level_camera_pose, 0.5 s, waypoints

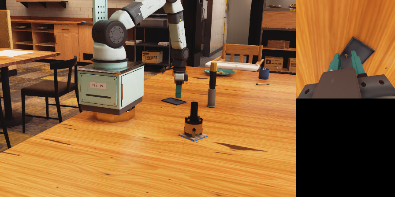R 168 463 1746, 0 100 0, -6 0 -100, 30. Camera 498, 0 27 96, 100 -1 0
R542616687500600500494500400030

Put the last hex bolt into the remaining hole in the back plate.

R541619686500600500492500400017
